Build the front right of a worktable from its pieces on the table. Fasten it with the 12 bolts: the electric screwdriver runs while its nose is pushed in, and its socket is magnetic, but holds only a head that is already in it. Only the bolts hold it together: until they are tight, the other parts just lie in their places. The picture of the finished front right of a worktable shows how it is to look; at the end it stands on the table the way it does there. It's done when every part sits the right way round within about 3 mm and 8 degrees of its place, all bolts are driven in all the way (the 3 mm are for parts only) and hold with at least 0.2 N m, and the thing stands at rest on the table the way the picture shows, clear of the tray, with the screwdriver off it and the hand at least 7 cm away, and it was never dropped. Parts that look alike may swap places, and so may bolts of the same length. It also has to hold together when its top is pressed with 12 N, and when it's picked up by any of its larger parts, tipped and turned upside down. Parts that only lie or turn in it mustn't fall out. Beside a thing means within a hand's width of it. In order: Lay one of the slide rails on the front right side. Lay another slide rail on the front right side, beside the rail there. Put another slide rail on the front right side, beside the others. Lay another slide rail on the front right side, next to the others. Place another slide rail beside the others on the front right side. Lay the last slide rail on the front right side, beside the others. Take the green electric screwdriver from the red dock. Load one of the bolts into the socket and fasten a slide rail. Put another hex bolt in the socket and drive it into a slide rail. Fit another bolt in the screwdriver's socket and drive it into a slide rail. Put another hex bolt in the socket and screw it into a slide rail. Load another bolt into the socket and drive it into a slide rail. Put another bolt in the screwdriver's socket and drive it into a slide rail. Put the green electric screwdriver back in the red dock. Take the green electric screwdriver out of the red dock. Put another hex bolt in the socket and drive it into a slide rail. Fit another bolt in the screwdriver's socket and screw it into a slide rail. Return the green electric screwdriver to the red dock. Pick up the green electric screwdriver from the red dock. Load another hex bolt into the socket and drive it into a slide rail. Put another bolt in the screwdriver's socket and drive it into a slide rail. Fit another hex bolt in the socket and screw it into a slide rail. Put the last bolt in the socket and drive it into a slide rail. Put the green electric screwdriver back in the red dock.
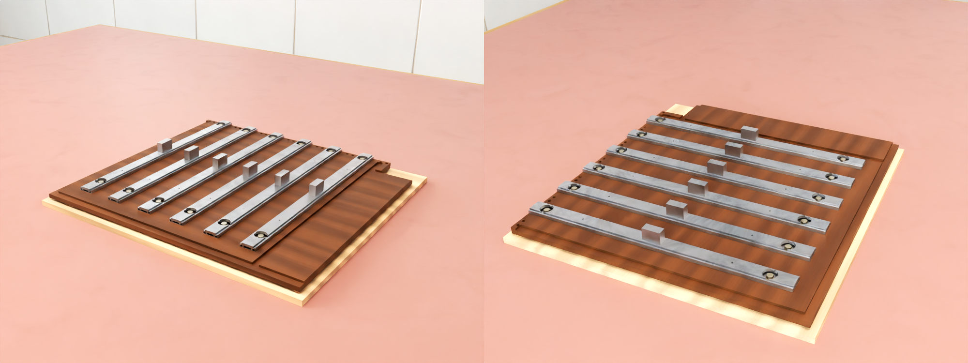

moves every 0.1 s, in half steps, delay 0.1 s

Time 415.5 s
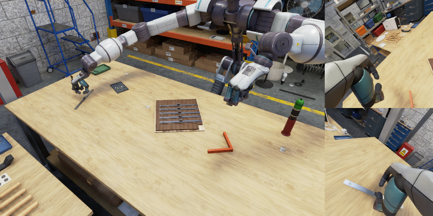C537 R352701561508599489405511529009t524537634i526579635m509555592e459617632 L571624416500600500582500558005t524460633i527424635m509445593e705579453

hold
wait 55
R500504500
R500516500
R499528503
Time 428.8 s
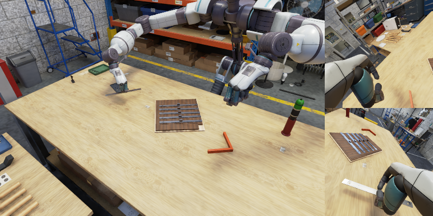C537 R431692552501599513544511411000t524544634i528566636m509556579e462613665 L571624416500600500582500558005t524460633i527424635m509445593e705579453

R548502492500460500500
R548498492500460500500
R548498492502460499500e494502473
R546500493502462499500
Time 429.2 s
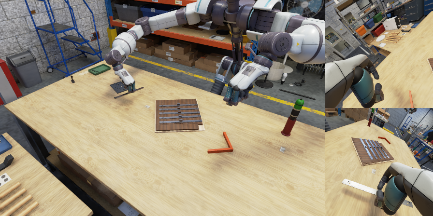C537 R441692550497599512568511428000t524544634i528566636m509556579e462615661 L571624416500600500582500558005t524460633i527424635m509445593e705579453

R544502494502462499500
R547504494501460497500
R547502494502460499500
R550502495502462499500
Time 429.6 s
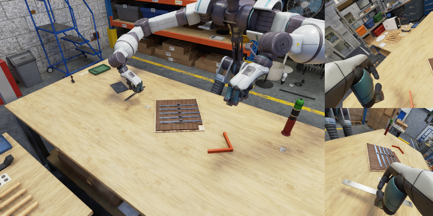C537 R451692549494599511586511451000t524544634i528566636m509556579e461616656 L571624416500600500582500558005t524460633i527424635m509445593e705579453

R550500495502462499500e494500473
R547498494502460499500
R546496493500460500500
R549498493500462500500
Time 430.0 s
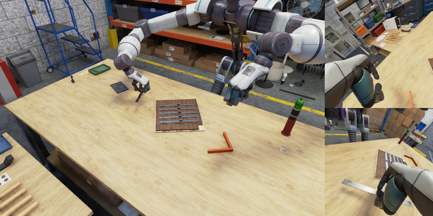C537 R461692547491599509597511478000t524544634i528566636m509556579e460617651 L571624416500600500582500558005t524460633i527424635m509445593e705579453

R548500496502462499500
R548498496502460499500
R548498496502460499500
R550498495502462499500e499500469
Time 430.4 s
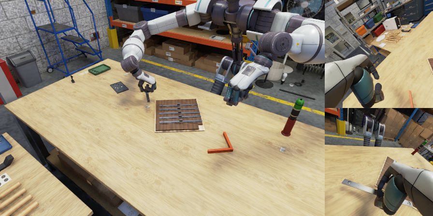C537 R471692546488599506599511507000t524544634i528566636m509556579e460619646 L571624416500600500582500558005t524460633i527424635m509445593e705579453

R550500495500462500500
R548500496500462500500
R548500496502462499500
R547498494502460499500
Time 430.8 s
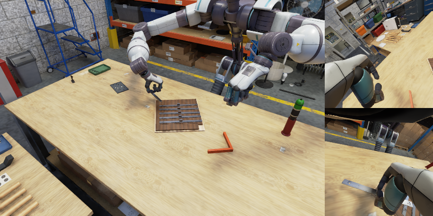C537 R482692545487599502593511535000t524544634i528566636m509556579e460619640 L571624416500600500582500558005t524460633i527424635m509445593e705578453

R544498494501460502500
R544498494500462500500e500500463
R545500495500462500500
R548500496502460499500
